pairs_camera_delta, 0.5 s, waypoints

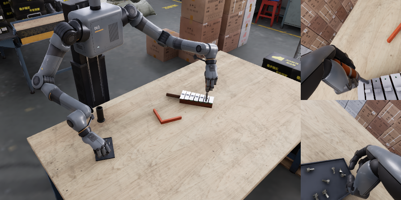R -240 272 1267, 11 82 56, 80 26 -54, 3, tips 17 33 108, 25 60 109, 6 44 75, -13 40 67. L 348 -80 1529, 2 80 61, -6 -60 79, 21, tips 16 -27 123, 25 -64 124, 6 -65 124, -14 -43 56. Base. Camera 991, -1 -81 -59

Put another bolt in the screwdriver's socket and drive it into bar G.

R: position x=+1 y=+1 z=+0 rotation rx=+0.0 ry=+0.0 rz=+0.1 grip=-1 thumb thumb_x=+0 thumb_y=+0 thumb_z=+0 index index_x=+0 index_y=+0 index_z=+0 middle middle_x=+0 middle_y=+0 middle_z=+0 ring ring_x=+0 ring_y=+0 ring_z=+0 | L: position x=+0 y=-3 z=-1 rotation rx=+0.1 ry=-0.3 rz=+0.3 grip=-15 thumb thumb_x=+5 thumb_y=-33 thumb_z=-13 index index_x=-1 index_y=+14 index_z=-5 middle middle_x=+0 middle_y=+15 middle_z=-6 ring ring_x=+0 ring_y=+0 ring_z=+0 | base forward=+0 left=+0 turn_left=+0.0
